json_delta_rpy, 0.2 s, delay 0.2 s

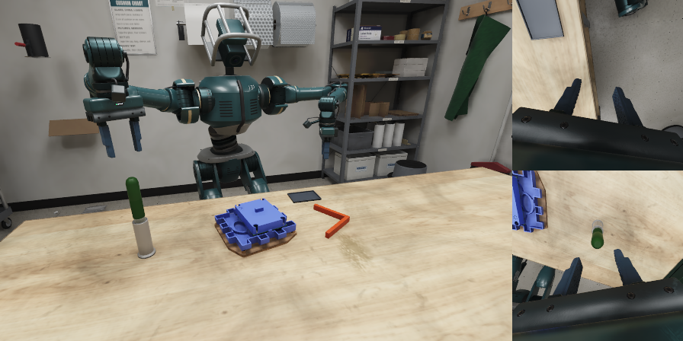R 500 -457 305, -1 0 -100, 38 -93 0, 52. L 352 291 136, 1 2 -100, -84 55 0, 52. Base. Camera 1174 -435 466, -84 41 -35, 44 90 -2

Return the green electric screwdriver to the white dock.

{"done": true}
